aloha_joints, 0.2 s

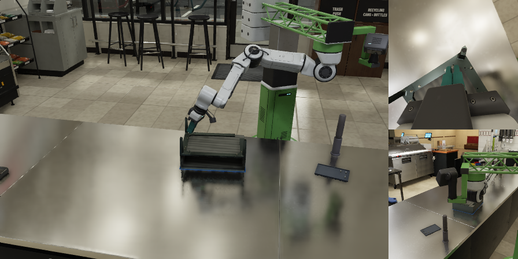R joints 118 102 -124 79 84 -60 100, 261 -696 121, -26 -30 -92, -71 70 -3, 6. Torso joints 356. Base. Camera 1852 -1168 965, -85 26 -45, 30 95 -1
[2.063, 1.781, -2.163, 1.381, 1.462, -1.047, 1.752, 0.06, 0.356, 0.000, 0.000, 0.000]

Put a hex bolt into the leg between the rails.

[2.056, 1.762, -2.171, 1.369, 1.443, -1.039, 1.763, 0.00, 0.356, 0.000, 0.000, 0.000]
